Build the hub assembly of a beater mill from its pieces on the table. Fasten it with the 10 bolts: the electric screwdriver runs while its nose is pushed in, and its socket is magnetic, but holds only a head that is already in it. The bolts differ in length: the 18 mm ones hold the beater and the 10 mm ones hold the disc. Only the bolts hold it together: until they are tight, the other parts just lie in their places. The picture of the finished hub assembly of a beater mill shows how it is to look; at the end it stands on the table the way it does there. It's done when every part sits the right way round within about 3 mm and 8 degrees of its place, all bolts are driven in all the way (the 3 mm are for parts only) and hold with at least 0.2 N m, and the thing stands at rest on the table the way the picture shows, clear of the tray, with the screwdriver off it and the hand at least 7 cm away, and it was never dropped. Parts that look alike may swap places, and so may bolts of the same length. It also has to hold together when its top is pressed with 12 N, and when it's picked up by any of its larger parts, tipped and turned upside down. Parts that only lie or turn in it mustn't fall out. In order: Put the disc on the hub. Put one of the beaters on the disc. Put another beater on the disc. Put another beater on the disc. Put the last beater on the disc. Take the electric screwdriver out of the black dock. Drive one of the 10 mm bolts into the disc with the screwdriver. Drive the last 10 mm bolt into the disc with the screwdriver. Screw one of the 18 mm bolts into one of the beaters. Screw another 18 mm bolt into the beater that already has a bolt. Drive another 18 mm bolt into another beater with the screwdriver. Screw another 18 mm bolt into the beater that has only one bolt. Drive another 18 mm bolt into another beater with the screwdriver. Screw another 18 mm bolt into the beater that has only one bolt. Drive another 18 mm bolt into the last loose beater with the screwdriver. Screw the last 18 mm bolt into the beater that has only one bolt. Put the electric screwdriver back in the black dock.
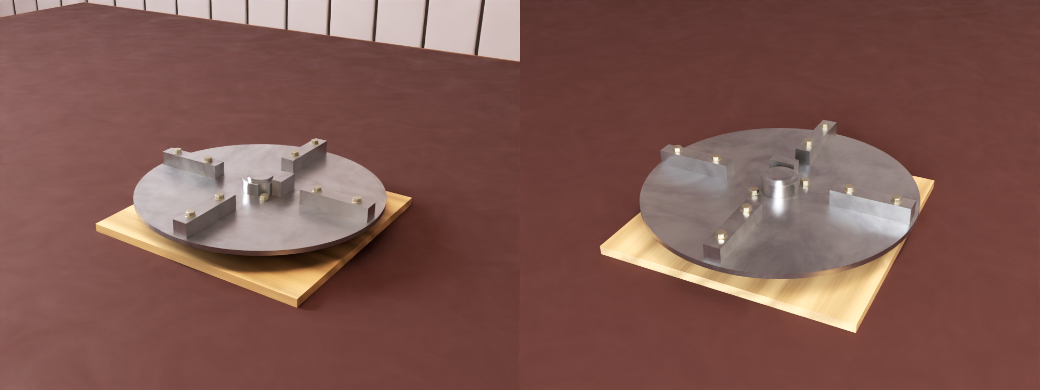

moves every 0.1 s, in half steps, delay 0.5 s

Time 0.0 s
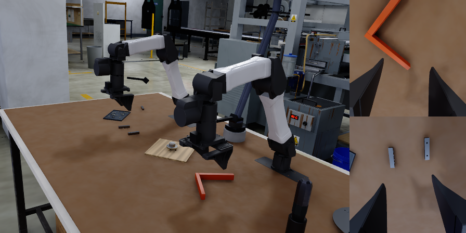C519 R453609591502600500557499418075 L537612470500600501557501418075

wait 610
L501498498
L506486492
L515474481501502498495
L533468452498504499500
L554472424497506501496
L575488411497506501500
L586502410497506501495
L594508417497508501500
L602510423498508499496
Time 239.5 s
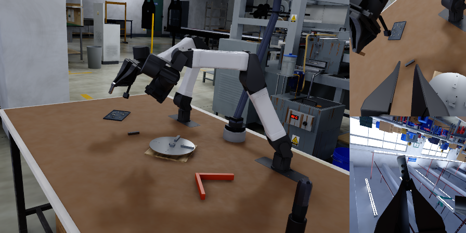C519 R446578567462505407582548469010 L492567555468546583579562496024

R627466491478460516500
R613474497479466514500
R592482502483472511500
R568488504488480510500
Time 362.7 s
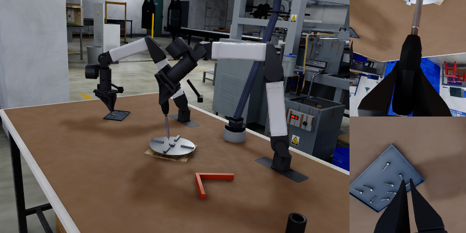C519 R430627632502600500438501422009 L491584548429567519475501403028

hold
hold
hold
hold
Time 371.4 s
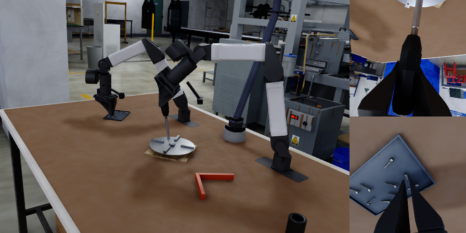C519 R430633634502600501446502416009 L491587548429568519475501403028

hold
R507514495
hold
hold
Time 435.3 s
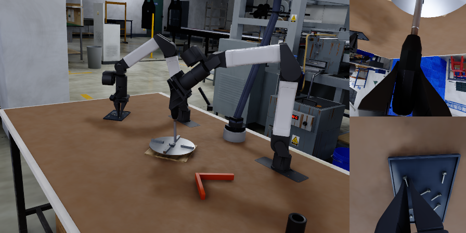C519 R440635634502600500400502500001 L501589551425561524470501405028

L486488506
L485484503
hold
L486484504
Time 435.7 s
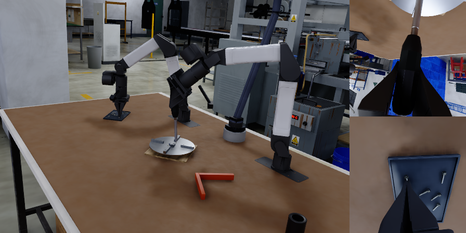C519 R440635634502600500400502500001 L501586551426562524469501405028

hold
hold
hold
hold
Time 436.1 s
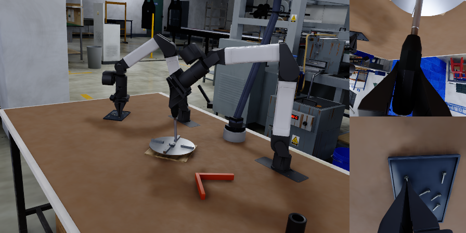C519 R440635634502600500400502500002 L501587551426563524470501405028

hold
hold
hold
hold
hold
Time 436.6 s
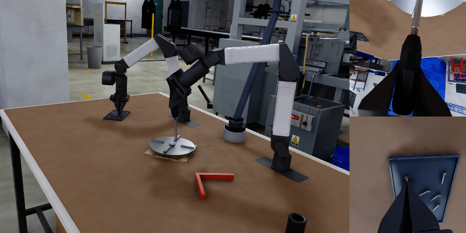C519 R440635634502600500400502500002 L501587551426563524469501405028

hold
hold
hold
hold
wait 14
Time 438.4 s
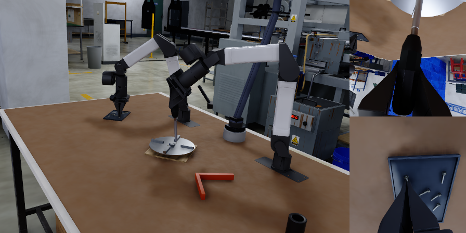C519 R440635634502600500400502500002 L501587551426563524469501405028

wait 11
L486482506
L485482510502502510500
L485484515
L484486517
L484486517504504509500
L484484512
L485484510
hold
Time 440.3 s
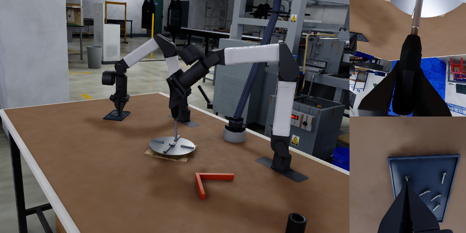C519 R440635634502600500400502500002 L501588551427564524469501405028

L485484508
hold
L486484509
L485484508
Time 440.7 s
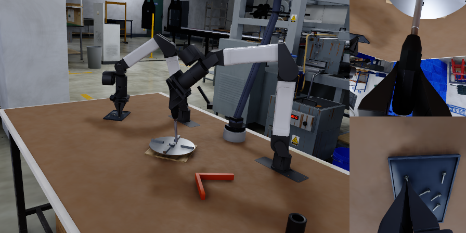C519 R440635634502600500400502500002 L501589552427564525468501405028

L486486506
hold
hold
hold
hold
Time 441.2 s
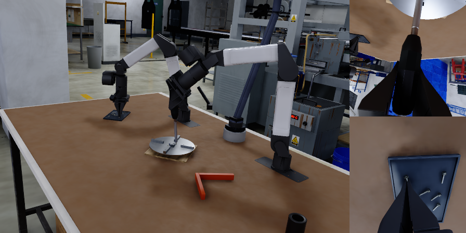C519 R440635634502600500400502500002 L501589552427564525468501405028

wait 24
L490484506502500508500
L487468507503500511500
L487452507505498512500
L494448503503496511500
L499450502
L495456504
L490456506507498517500
hold
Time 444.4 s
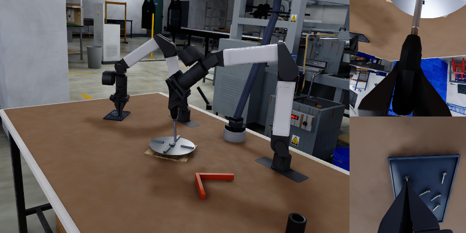C519 R440635634502600500400502500002 L501589553427563525468501405028

L487458507
L490464506505500516500
L490464506
hold
